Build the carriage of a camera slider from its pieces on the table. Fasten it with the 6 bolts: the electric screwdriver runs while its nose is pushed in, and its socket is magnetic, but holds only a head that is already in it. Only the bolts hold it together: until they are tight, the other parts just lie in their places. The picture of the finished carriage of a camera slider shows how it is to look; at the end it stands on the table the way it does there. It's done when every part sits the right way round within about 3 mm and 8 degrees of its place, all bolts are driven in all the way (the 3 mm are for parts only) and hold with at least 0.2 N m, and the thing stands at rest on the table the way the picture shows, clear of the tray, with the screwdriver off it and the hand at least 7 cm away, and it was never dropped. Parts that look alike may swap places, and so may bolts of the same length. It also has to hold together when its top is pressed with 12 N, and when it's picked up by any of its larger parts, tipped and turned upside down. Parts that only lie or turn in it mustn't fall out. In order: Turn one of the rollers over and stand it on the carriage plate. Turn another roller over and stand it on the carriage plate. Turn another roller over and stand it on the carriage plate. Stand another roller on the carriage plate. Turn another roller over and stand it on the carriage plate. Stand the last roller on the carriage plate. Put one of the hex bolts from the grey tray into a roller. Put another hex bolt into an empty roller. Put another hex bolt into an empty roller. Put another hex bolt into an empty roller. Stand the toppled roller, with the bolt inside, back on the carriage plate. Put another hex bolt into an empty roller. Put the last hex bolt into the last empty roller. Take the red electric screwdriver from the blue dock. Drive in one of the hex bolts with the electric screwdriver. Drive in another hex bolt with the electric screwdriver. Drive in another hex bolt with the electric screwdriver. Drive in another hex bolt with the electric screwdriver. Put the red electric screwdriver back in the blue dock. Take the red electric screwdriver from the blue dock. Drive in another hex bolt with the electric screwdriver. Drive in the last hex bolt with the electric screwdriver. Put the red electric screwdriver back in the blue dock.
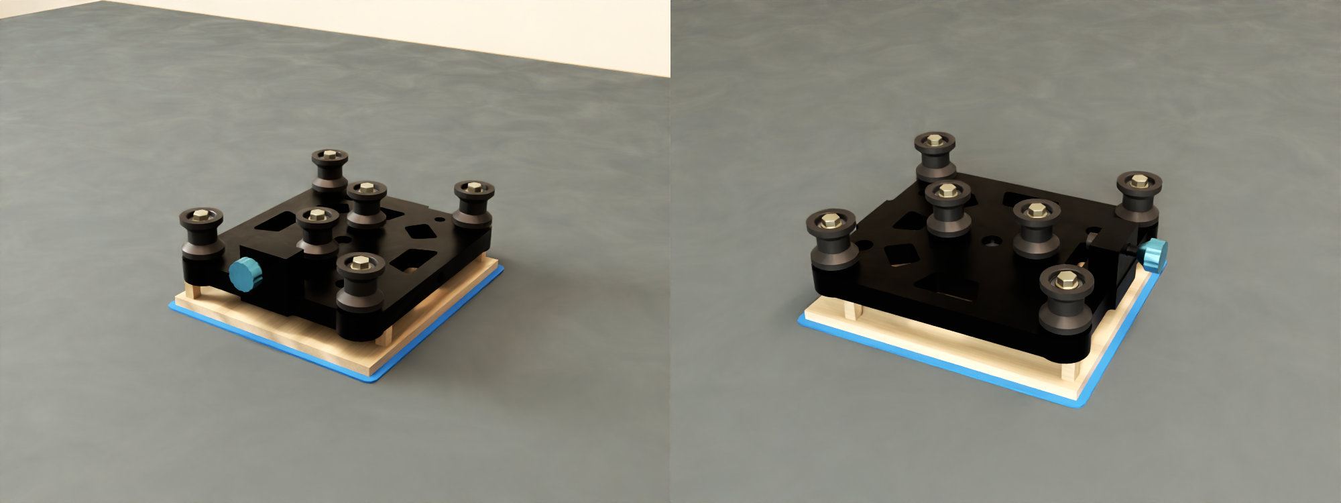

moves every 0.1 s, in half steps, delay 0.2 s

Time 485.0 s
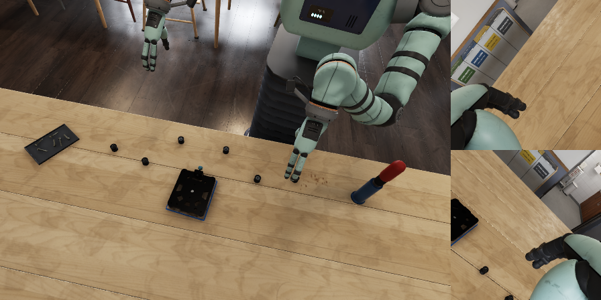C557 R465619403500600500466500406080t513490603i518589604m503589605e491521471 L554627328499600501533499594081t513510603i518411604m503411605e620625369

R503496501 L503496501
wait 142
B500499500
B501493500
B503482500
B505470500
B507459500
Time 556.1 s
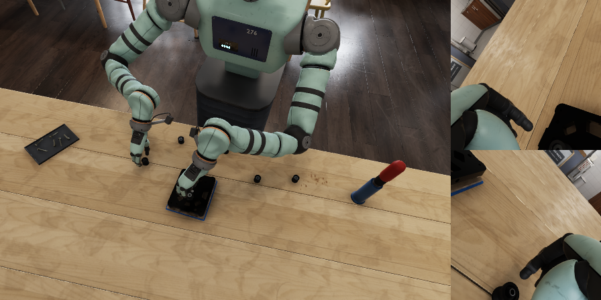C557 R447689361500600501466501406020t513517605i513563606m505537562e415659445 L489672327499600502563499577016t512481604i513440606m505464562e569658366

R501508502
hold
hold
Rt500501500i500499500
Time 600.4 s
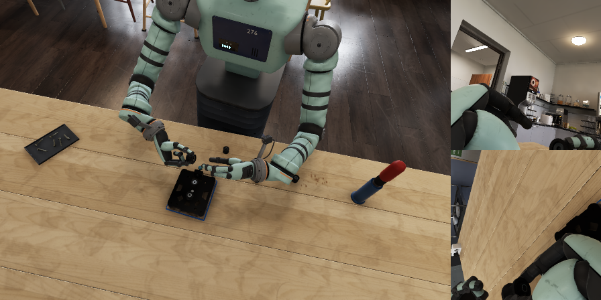C557 R490649339593479468498581441005t513525604i513548606m506538553e439672432 L504645332408519534539556573021t513484604i513438605m506463562e593678390

hold
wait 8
L499498503500498500500
L494498507
L487498510497496499500
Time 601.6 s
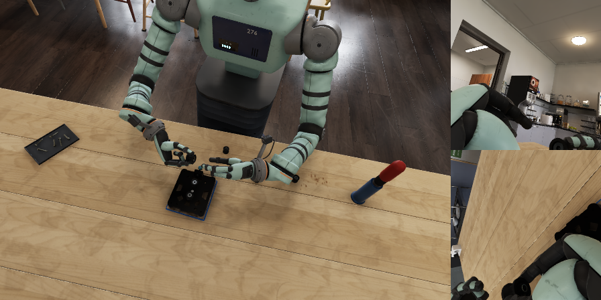C557 R490649339592479468498581441005t513525604i513548606m506538553e439672432 L504645332408519534538556573021t513484604i513438605m506463562e593678390

R501496502 L481500512497494497500
L478500514498494496500
L474500515498494496500
L473502514
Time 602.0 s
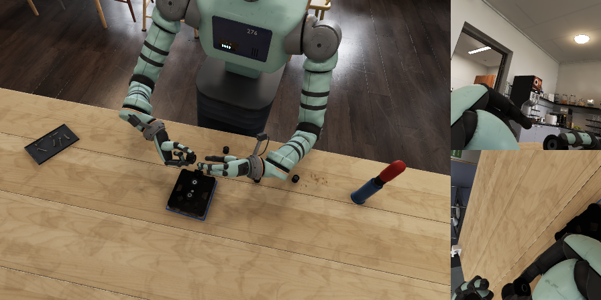C557 R490648339592479468498581441005t513525604i513548606m506538553e439672432 L500646334407521530537556574021t513484604i513438605m506463562e592679391

L477502512
L482502508e478504505
L487500505
L492498506
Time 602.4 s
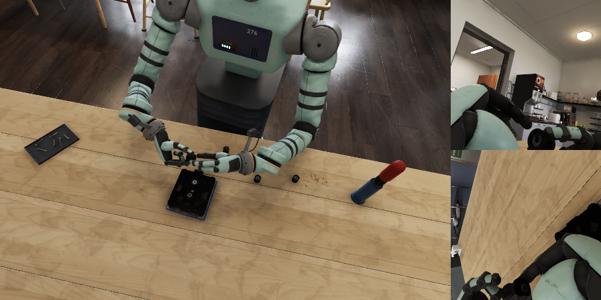C557 R490648339592479468498581441005t513525604i513548606m506538553e439672432 L495647336407522528536556575021t513484604i513438605m506463562e589680392

hold
L499498503
hold
Lt500496500i500504500
hold
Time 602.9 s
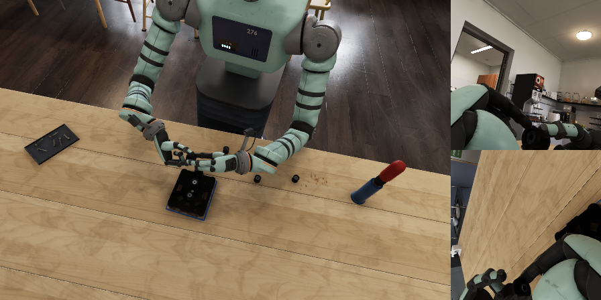C557 R490648339592479468498581441005t513525604i513548606m506538553e439672432 L493647337407522528536556575021t513484604i513438605m506463562e586680393

Lt500496500i500504500
Lt500497500i500504500
Lt500497500i500504500
Li500504500
Lt500497500i500504500
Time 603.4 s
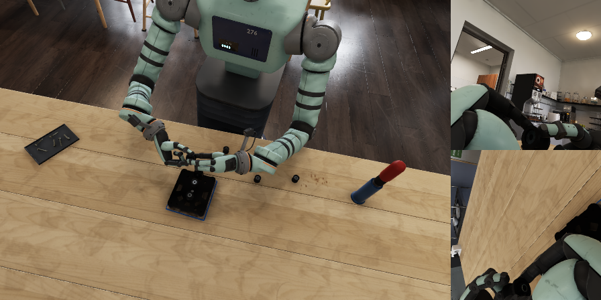C557 R490648339592479468498581441005t513525604i513548606m506538553e439672432 L493647337407522528536556575015t513480604i513442605m506463562e586680393

Li500504500
Lt499497500i500504500
Lt500497500i499500500
Lt500497501i500499500
